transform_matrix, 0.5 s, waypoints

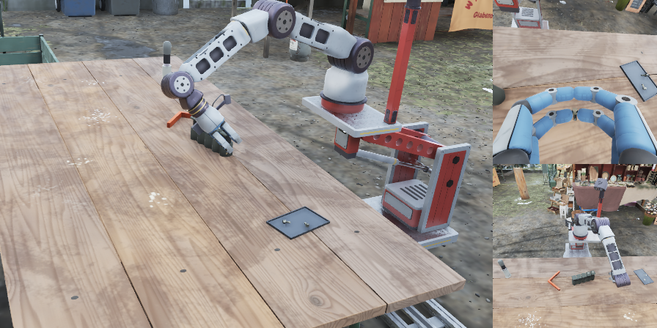R 852 240 870, -64 25 -73, 15 97 20, 0, tips 18 -7 129, 18 5 129, -18 11 131, -18 -11 130. Base. Camera 1531 1578 1544, -43 -79 -44, -89 44 7
matrix: -0.753 0.154 -0.640 0.852 -0.016 0.968 0.252 0.240 0.658 0.200 -0.726 0.870; gripper: 0.000; thumb: 0.018 -0.007 0.129; index: 0.018 0.005 0.129; middle: -0.018 0.011 0.131; ring: -0.018 -0.011 0.130
base: 0.000 0.000 0.000

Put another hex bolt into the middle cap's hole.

matrix: -0.424 0.657 -0.623 0.836 0.201 0.739 0.643 0.114 0.883 0.147 -0.446 0.898; thumb: 0.018 -0.005 0.128; index: 0.018 0.002 0.127; middle: -0.018 0.004 0.127; ring: -0.018 -0.005 0.127
